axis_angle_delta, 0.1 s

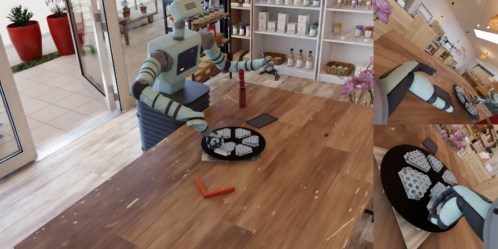R 535 -369 39, -2 -3 -100, 56 83 -4, 0, tips 15 31 91, 16 45 92, 6 37 55. L 476 295 155, 0 -100 -3, -100 0 10, 81, tips 13 10 103, 18 -88 105, 4 -90 106. Base. Camera 1387 -1623 1007, -55 68 -48, 80 60 -7

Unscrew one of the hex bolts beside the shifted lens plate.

right position: 0.1 0.0 -0.1; rotation: 0.00 0.00 1.00 12.4; gripper: 0.0; thumb: 0.0 0.3 -0.1; index: 0.0 -0.4 -0.2; middle: 0.0 0.0 0.0
left position: 0.0 0.0 0.0; rotation: -0.30 -0.71 0.64 0.2; thumb: 0.0 -0.1 0.0; index: 0.0 -0.1 0.0; middle: 0.0 0.0 0.0
base: 0.0 0.0 0.0
